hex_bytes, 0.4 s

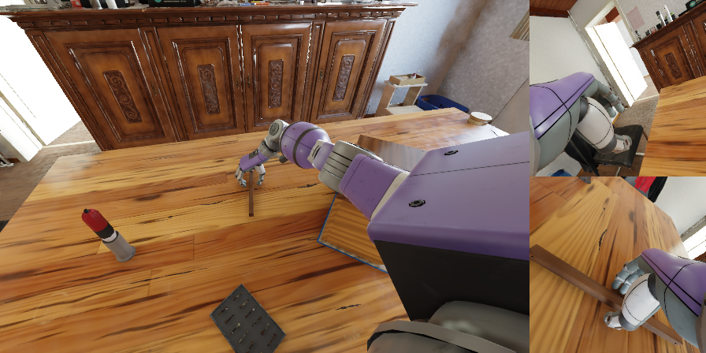R -49 539 549, 0 100 0, -100 0 -5, 39, tips 15 20 124, 24 74 125, 6 74 125, -10 40 66. L -566 255 4, -26 85 46, 59 52 -62, 39, tips 15 -20 124, 24 -74 125, 6 -74 125, -10 -40 66. Base. Head -43 43. Camera 557, 0 68 73, 100 0 0

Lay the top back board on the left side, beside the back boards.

7FE7FC81C8008008009C37FF8218008007DF8008007DF800800800800800800800800800800975800800800800800800800800800800800800800800800800800
